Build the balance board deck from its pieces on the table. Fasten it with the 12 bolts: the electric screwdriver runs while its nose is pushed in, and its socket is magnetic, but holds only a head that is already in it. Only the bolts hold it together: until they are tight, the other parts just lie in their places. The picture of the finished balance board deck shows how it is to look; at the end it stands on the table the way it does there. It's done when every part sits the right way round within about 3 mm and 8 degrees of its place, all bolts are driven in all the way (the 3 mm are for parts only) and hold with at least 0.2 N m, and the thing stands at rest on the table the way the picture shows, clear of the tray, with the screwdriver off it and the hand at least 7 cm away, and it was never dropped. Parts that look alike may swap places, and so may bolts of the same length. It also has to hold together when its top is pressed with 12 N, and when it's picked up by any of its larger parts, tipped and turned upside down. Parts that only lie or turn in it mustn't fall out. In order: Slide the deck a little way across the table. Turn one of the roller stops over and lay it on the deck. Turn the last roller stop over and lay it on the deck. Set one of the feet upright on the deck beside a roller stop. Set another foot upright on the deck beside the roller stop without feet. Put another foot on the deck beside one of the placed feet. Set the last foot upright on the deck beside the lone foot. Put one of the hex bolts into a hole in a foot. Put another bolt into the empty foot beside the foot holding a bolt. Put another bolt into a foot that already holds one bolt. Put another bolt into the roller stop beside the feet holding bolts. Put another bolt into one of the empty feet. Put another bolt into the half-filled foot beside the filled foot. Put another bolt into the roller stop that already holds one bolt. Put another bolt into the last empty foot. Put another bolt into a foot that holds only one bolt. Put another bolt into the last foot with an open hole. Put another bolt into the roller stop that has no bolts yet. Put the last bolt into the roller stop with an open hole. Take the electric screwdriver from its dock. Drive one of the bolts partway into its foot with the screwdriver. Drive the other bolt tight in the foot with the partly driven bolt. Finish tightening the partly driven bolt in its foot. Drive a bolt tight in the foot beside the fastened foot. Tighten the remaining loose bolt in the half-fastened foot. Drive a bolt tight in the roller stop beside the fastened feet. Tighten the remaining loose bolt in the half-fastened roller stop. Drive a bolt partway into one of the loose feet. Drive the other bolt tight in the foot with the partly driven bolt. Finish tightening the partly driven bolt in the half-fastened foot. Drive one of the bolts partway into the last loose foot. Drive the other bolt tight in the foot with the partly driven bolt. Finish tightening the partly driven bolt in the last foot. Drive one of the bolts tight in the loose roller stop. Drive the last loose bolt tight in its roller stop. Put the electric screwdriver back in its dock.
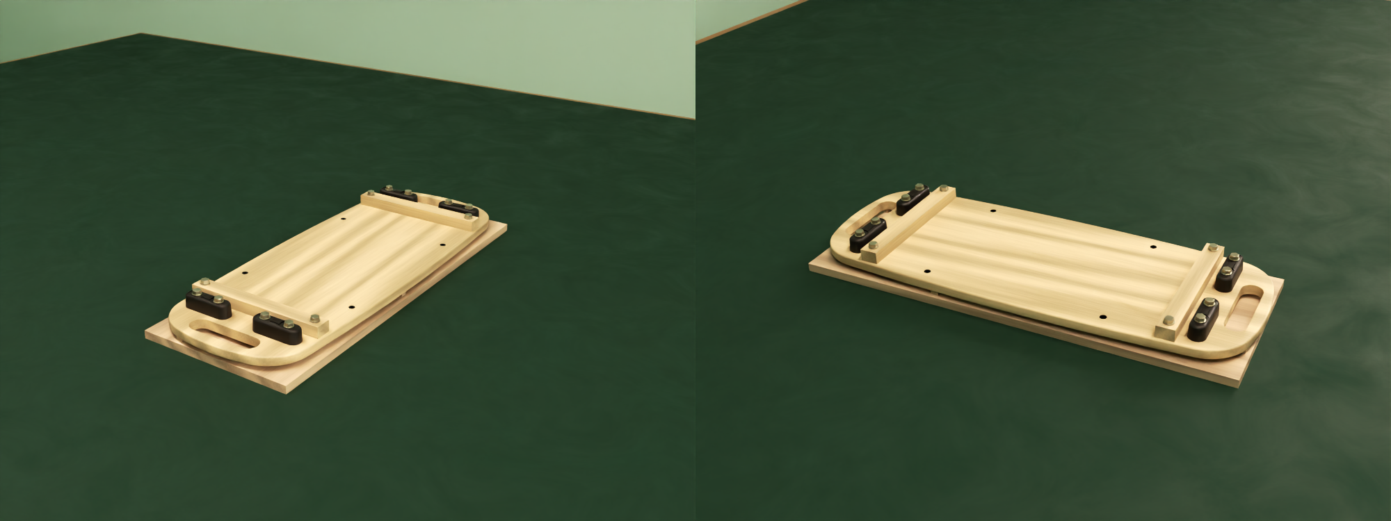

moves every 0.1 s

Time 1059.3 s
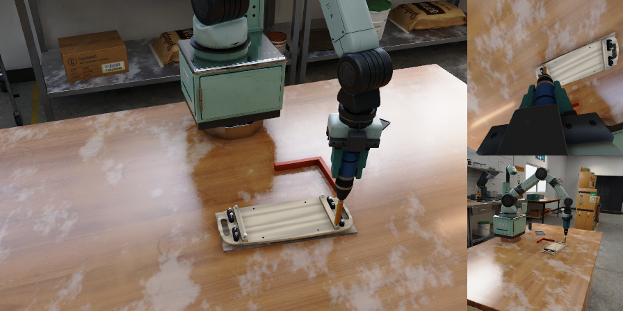C537 R561652441500600499400500504036e534539497

hold
hold
hold
hold
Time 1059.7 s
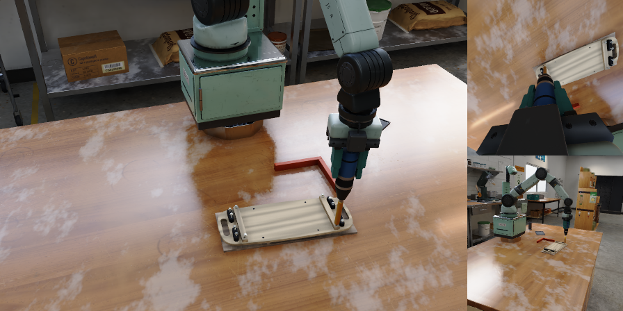C537 R561652441500600499400500504036e534539497

R500503500
R500504500
R500505500
hold
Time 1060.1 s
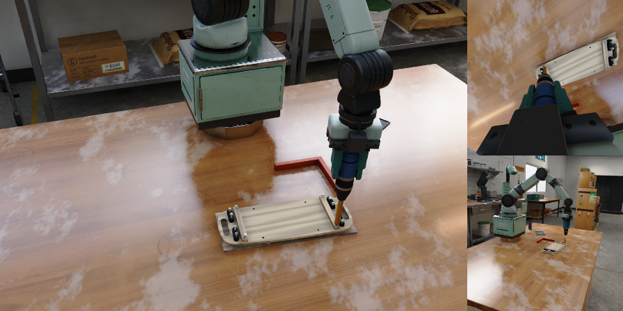C537 R561652441500600500400500504036e534540497

hold
R499504501
hold
R499504500
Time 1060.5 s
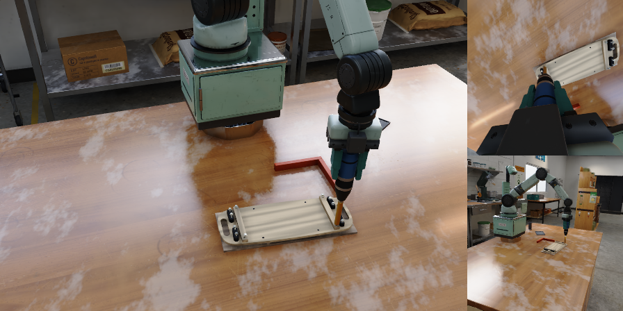C537 R561652441500600499400500504036e534540497

R500504500
R500505500
hold
hold
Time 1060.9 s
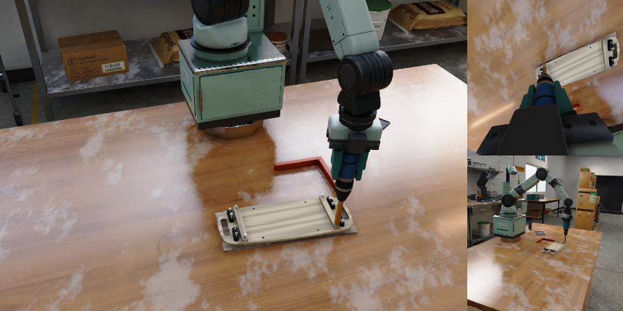C537 R561653440500600500400500504036e534540496

hold
hold
R499505501
hold
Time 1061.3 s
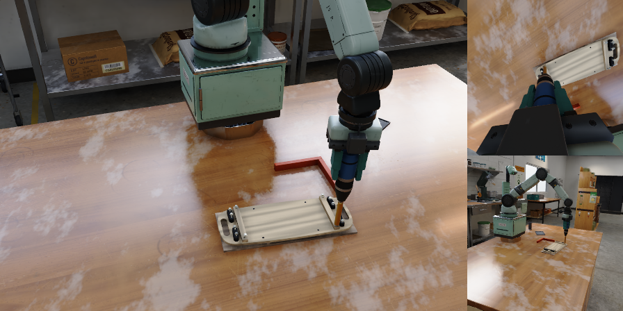C537 R561653441500600500400500504036e534540496

hold
hold
hold
hold
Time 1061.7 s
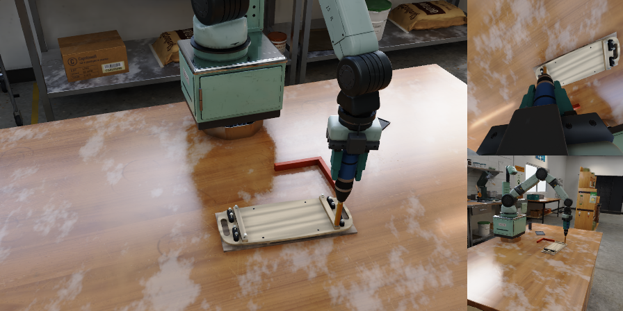C537 R561653441500600499400500504036e534540496

hold
hold
R500505500
hold
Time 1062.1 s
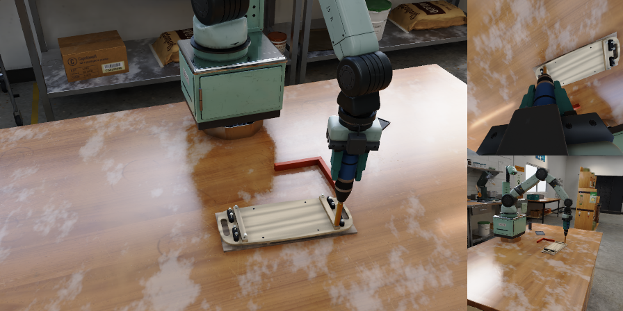C537 R561653440500600500400500504036e534540496

hold
hold
hold
hold
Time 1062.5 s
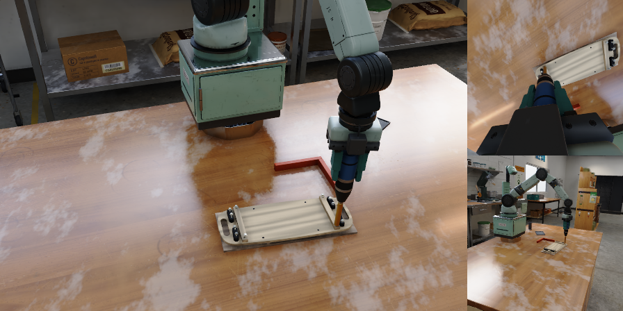C537 R561653440500600500400500504036e534540496

hold
hold
R499504501
hold
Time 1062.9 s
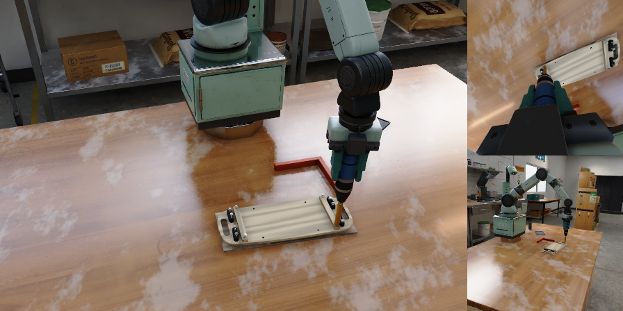C537 R561653441500600499400500504036e534540496

R499505501
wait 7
R499503500
R499501500
R499498503498500500500
